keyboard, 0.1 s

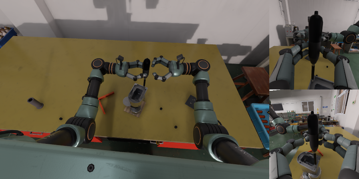R 86 441 402, -100 0 -1, -1 0 100, 48, tips 0 -33 130, 12 32 130, -12 32 130. L 50 459 402, 99 -2 -14, -14 0 -99, 26, tips 0 22 145, 12 -21 146, -12 -21 146. Base. Camera 799, 0 84 54, 100 0 0

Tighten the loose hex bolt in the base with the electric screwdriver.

R> x1 L> f2 x15
